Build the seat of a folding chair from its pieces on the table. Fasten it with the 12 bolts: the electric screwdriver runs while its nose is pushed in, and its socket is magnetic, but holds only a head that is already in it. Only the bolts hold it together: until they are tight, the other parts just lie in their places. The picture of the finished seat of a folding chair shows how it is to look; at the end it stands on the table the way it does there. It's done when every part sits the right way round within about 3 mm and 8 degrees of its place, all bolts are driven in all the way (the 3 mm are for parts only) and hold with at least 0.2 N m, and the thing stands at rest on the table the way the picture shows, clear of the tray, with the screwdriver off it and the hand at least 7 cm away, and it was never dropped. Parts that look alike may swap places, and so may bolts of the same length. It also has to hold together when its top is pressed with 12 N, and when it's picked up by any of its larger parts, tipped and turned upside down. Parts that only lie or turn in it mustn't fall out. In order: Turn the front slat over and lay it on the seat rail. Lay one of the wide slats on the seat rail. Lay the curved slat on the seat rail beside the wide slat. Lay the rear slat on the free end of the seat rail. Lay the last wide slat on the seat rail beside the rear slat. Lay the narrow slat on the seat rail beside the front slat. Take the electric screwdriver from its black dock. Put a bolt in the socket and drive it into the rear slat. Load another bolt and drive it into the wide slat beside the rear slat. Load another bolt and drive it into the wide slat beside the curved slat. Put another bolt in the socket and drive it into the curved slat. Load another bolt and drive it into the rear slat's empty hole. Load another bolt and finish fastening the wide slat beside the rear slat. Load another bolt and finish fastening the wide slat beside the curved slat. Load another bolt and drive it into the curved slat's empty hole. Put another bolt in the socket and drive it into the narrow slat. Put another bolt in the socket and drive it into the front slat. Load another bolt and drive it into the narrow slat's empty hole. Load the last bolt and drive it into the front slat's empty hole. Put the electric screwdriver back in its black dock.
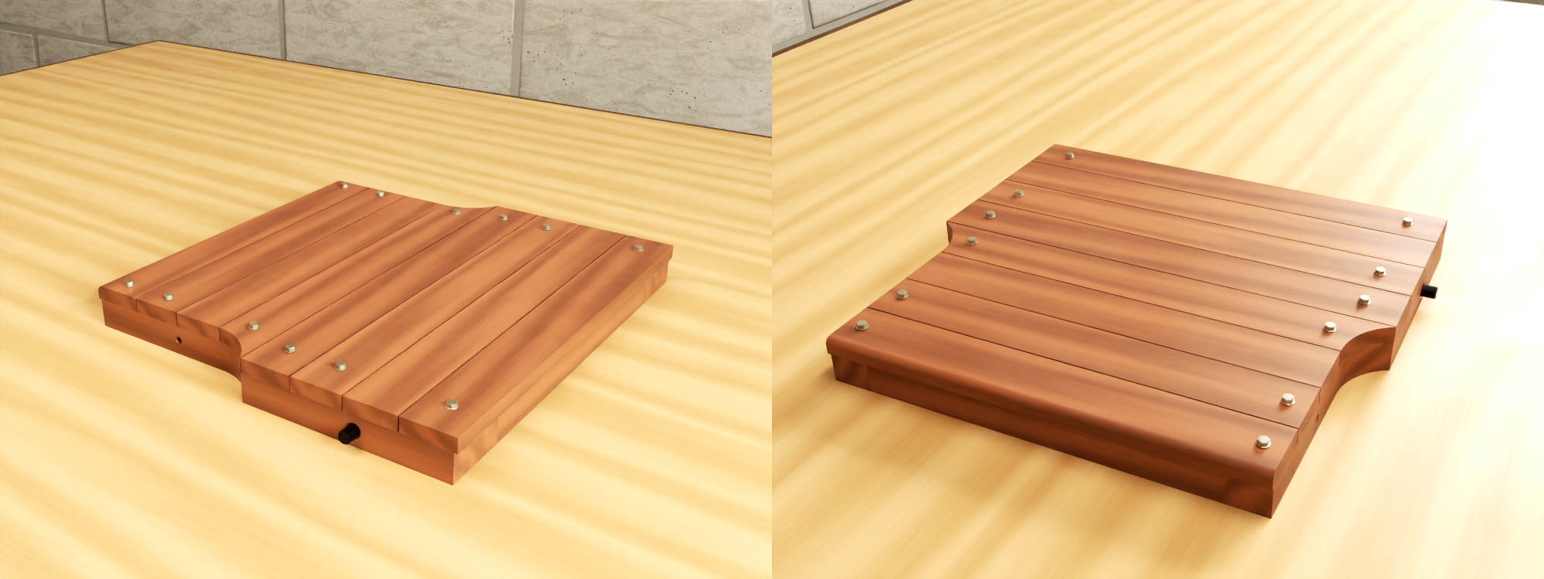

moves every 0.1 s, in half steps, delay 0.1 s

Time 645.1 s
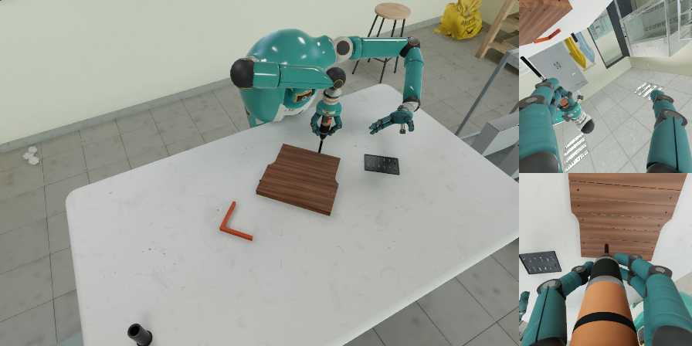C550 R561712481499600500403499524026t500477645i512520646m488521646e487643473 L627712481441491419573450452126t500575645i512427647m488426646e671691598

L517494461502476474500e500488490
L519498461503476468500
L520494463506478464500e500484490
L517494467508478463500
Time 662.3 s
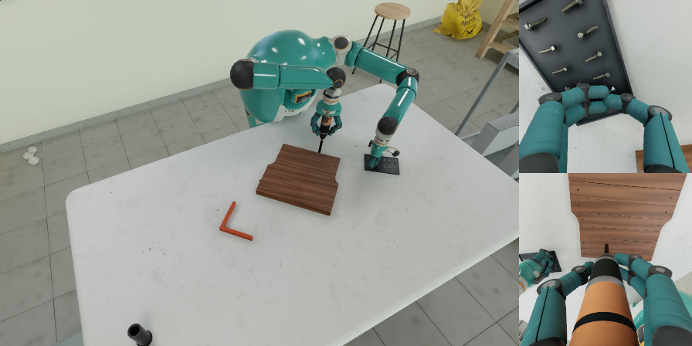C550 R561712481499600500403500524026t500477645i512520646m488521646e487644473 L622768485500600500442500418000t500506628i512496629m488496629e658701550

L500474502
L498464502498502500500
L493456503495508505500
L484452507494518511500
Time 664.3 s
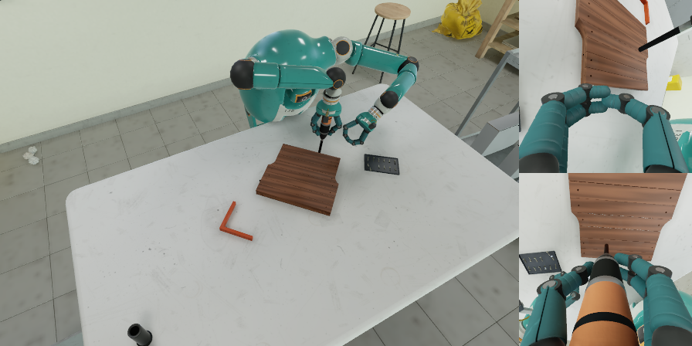C550 R561712480499600500403499524026t500477645i512520646m488521646e487644473 L591742496434567466425442533000t500504628i512498629m488496630e669706580

L500500500
hold
hold
hold
hold
hold
hold
hold
hold
hold
hold
hold
hold
hold
hold
hold
hold
hold
hold
hold
hold
hold
hold
hold
Rm500488496
hold
hold
hold
hold
Rt500517494
hold
hold
hold
Ri500488496
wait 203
Rm500489496
hold
hold
hold
hold
hold
hold
hold
hold
hold
hold
hold
hold
Lt500499499i500500499m500501499
Lt500503500i500496500m500497500
Lt500507501i500492501m500494501
Lt500508502i500492502m500493501
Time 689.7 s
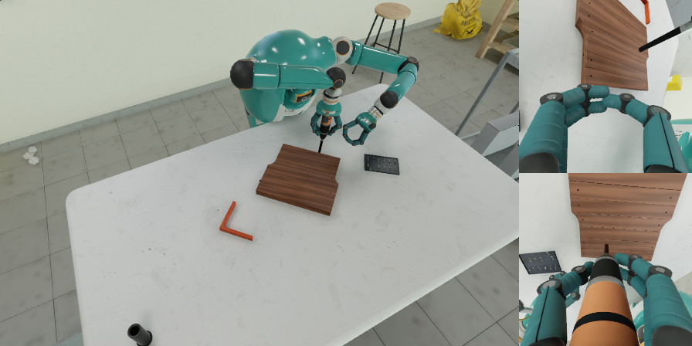C550 R561712480499600500403500524026t500477645i512520646m488521646e487644473 L591742496434567467425442532000t500507628i512494629m488493630e669706579

Lt500506501i500494501
hold
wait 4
L506502499501500496500
L517506496504500489500
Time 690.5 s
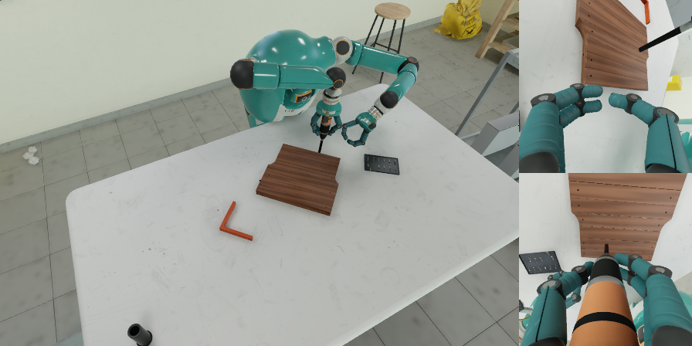C550 R561712480499600500403500524026t500477645i512520646m488521646e487644473 L591742496434567467425442532007t500513629i512488630m488488631e669706579

L533510491509500479500
L548514486513498470500
L562520479517498459500
L573528473521498451500
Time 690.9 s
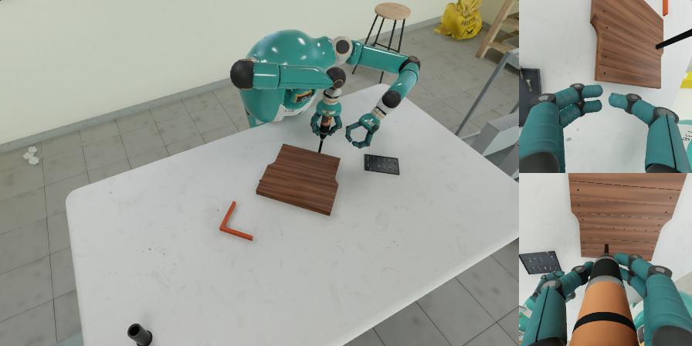C550 R561712481499600500403499524026t500477645i512520646m488521646e487644473 L600745494448580472415455528007t500513629i512488630m488488631e668701573

L578532470522498447500
L578536472522498445500
L573540475522498447500
L567546474518498453500
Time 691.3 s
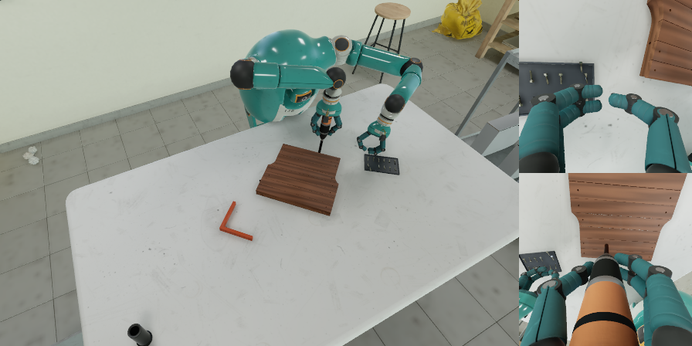C550 R561712480499600500403499524026t500477645i512520646m488521646e487644473 L615751489478596484404481522007t500513629i512488630m488488631e665698563

L556544479515498460500
L542540487511500470500
L526532491506500481500
L511522494504500491500
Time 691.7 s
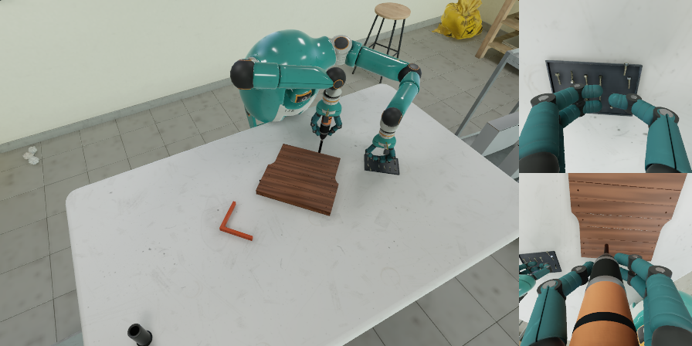C550 R561712480499600500403499524026t500477645i512520646m488521646e487644473 L629761484508600496403509521007t500513629i512488630m488488631e659699552

L502512498
L500504500
hold
hold
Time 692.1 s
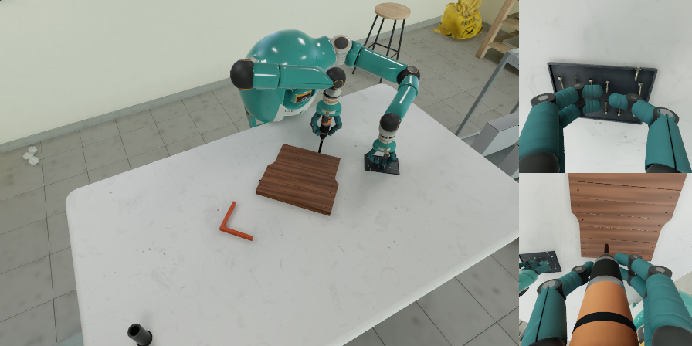C550 R561712480499600500403500524026t500477645i512520646m488521646e487644473 L630764484510599497403511521007t500513629i512488630m488488631e659700551

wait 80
L500504500
L500512502
L500518502500502500500
L500520500
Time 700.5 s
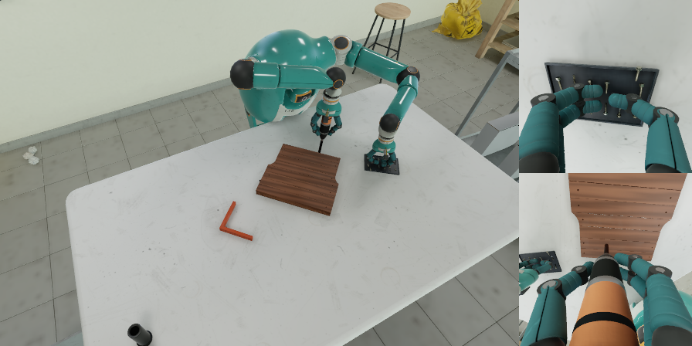C550 R561712480499600500403500524026t500477645i512520646m488521646e487644473 L630765484510599497403511521007t500513629i512488630m488488631e659700551

L500516500
L500510500
hold
Lt500501502
Lt500496502i500505500m500505500
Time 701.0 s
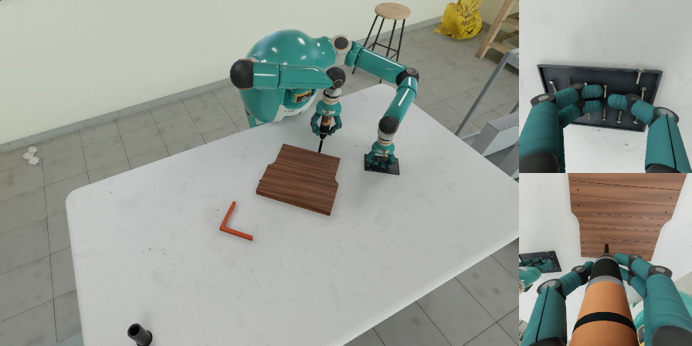C550 R561712481500600500403500524026t500477645i512520646m488521646e487644473 L629768484510599497403511522006t500512628i512488630m488488631e659702551

hold
Li500505500m500505500
Lt500498501i500505500m500505500
L502506500t500502501i500501500m500501500
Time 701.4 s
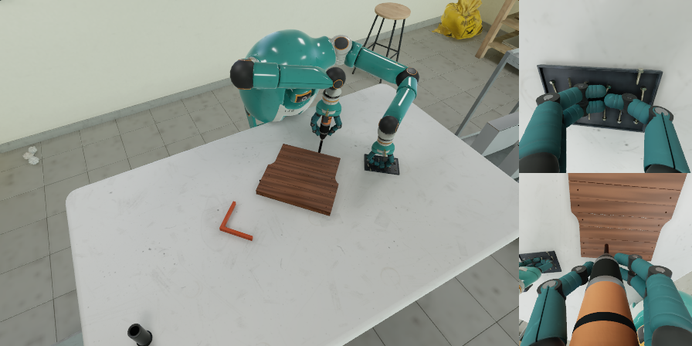C550 R561712481499600500403500524026t500477645i512520646m488521646e487644473 L629768484510599497403511522000t500507628i512493630m488493630e659702551

Lt500500499i500501499m500501499
Lt500498499i500502499m500501499
Lt500497499i500502499m500502499
hold
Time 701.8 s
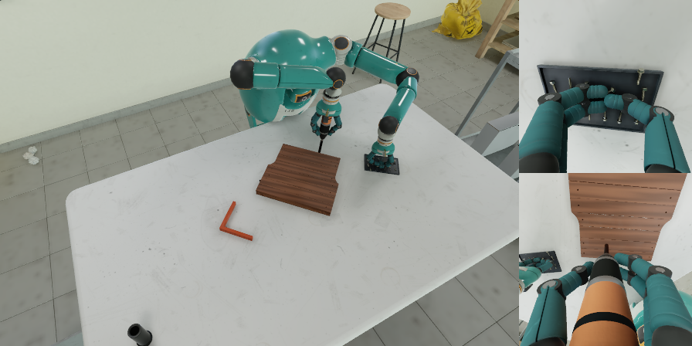C550 R561712481499600500403500524026t500477645i512520646m488521646e487644473 L630768484510599497403511522000t500507627i512495630m488495629e659702551

Li500503499m500502499
Lt500497499
hold
hold
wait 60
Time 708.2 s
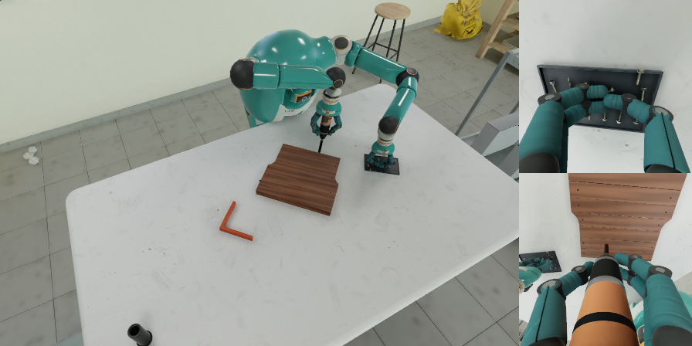C550 R561712481500600500403500524026t500477645i512520646m488521646e487644473 L630768484510599497403511522000t500506628i512495630m488496629e659702551

hold
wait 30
L502502500
L502500500
L502494500m500502499
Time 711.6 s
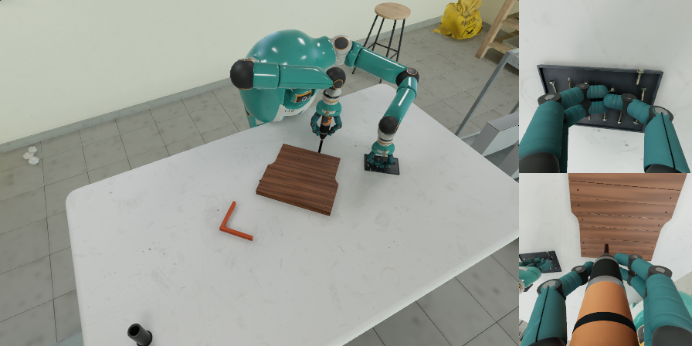C550 R561712481499600500403500524026t500477645i512520646m488521646e487644473 L630768484510599497403511522000t500506628i512495630m488496629e659702551

L502484500t500496498
L500472500i500503499
L496466501500500502500
L490460506497500505500
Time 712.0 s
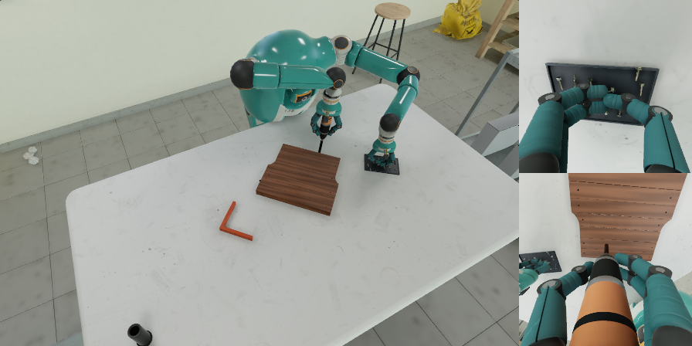C550 R561712481499600500403500524026t500477645i512520646m488521646e487644473 L629763484510599497403510522000t500506628i512495630m488497629e659700552

L481456510495500513500
L471454512491500523500
L458456515487502530500e521484535
L444460521486502538500
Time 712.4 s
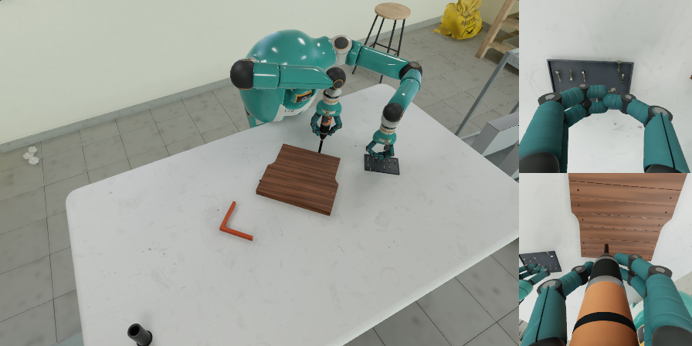C550 R561712480500600500403500524026t500477645i512520646m488521646e487644473 L624754486498600492402500521000t500506628i512495630m488497629e661697555

L434464521484500544500t500497498i500504498
L430468522482500545500
L428474521482502547500
L426478523482502547500
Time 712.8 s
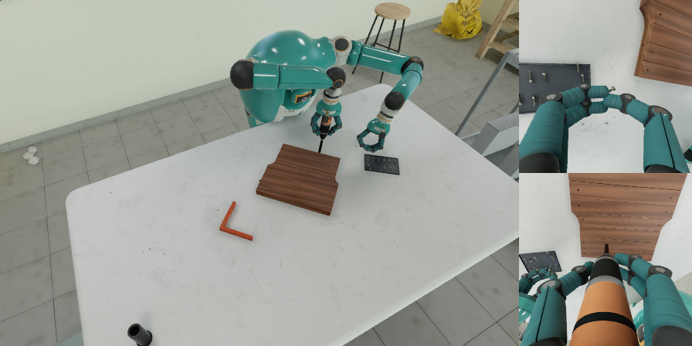C550 R561712481500600500403500524026t500477645i512520646m488521646e487644473 L609746490468592479407473524000t500506628i512496629m488497629e666697565

L429480524482502545500
L438486521483502541500
L451490516487500534500m500502499
L467494511491500525500
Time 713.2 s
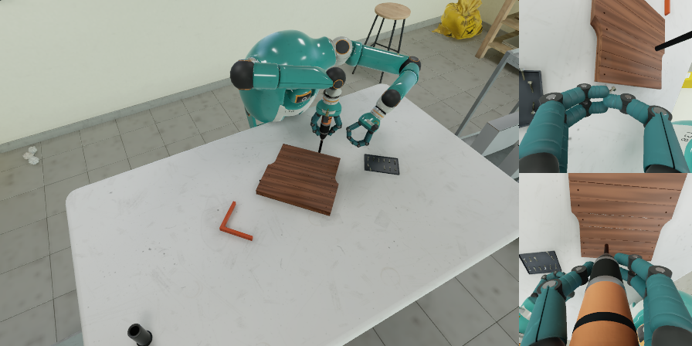C550 R561712481500600500403500524026t500477645i512520646m488521646e487644473 L594742495441575469420449530000t500506628i512496629m488497629e668703575

L480498508495500515500
L491500504498500508500
hold
hold
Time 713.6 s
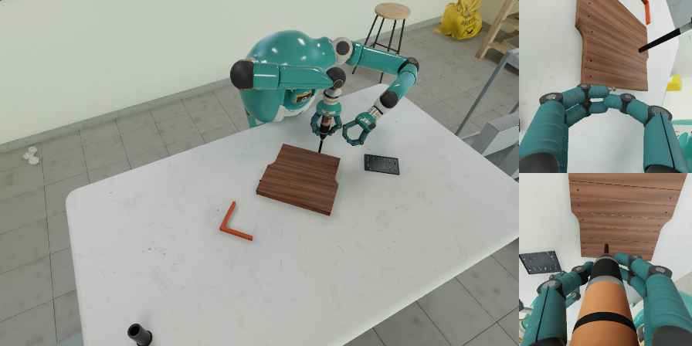C550 R561712480500600500403500524026t500477645i512520646m488521646e487644473 L590741496434567467425442532000t500506628i512496629m488497629e669706579

hold
hold
hold
hold
hold
hold
hold
hold
hold
hold
hold
hold
hold
hold
hold
Rt500518493
hold
hold
hold
Ri500487495
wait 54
R498494500503500495500
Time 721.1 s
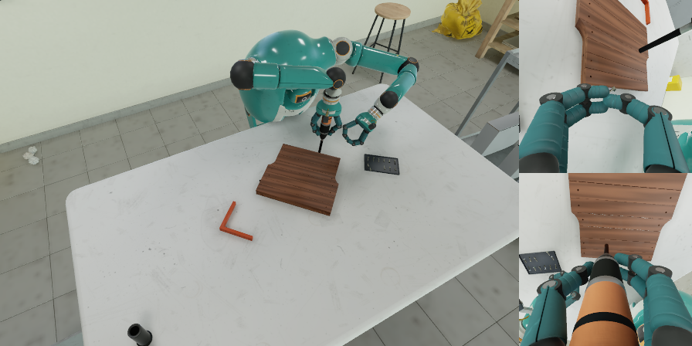C550 R561712480499600500403500524026t500477645i512520646m488521646e487644473 L590741496434567467425442532000t500506628i512496629m488497629e669706579

R498488500505500487500
R495480497511500478500
R495472495517500467500
R493466492522500454500
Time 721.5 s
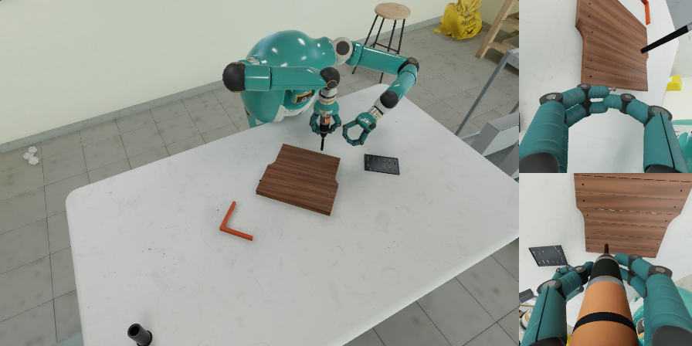C550 R560708480516598508404513525026t500477645i512520646m488521646e477647472 L591741496434567467425442532000t500506628i512496629m488497629e669706579

R490464492526500446500e391540503
R490464492526500448500
R491468494522500454500
R495478495518500465500
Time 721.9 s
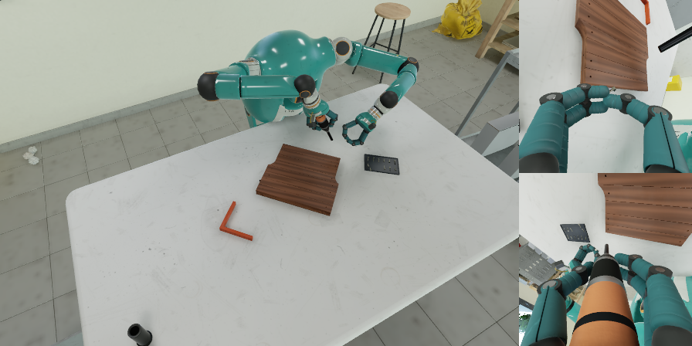C550 R559702479547585523413540529026t500477645i512520646m488521646e460654473 L590741496434567467425442532000t500506628i512496629m488497629e669706579

R498484498511500476500
R500490500507500487500
hold
hold
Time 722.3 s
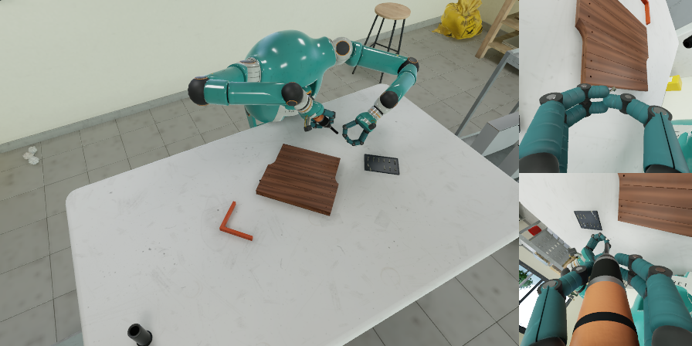C550 R559699479559575529420551533026t500478645i512521646m488521646e451660474 L590741496434567467425442532000t500506628i512496629m488497629e669706579

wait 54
Ri500487496
hold
hold
hold
hold
hold
hold
hold
hold
hold
R502500500498500500500
R507508504495496497500
R516520510493490496500
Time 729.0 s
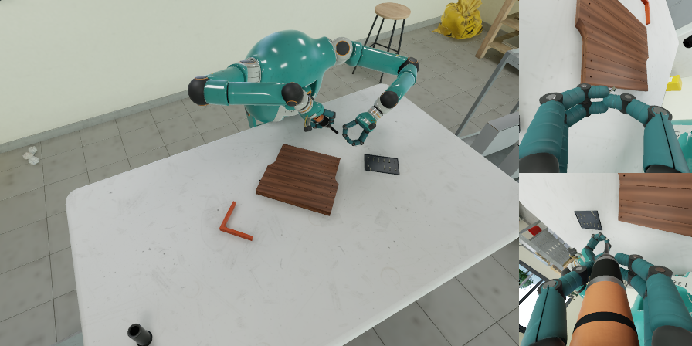C550 R560699479560575528420551532026t500478645i512521646m488521646e451660474 L590741496434567467425442532000t500506628i512496629m488497629e669706579

R527534516487482495500
R537544520483476492500
R539548519481476492500
R533542515485480493500e534508483
